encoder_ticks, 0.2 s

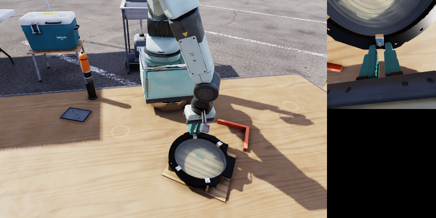R joints 16 52 31 129 -58 27 -117, 306 38 69, -19 0 -98, 0 -100 0, 16. Camera 814 -186 591, -77 16 -62, 18 98 2
2229,2636,2402,3515,1393,2359,722,16

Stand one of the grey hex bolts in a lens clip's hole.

2278,2685,2462,3455,1480,2473,624,16
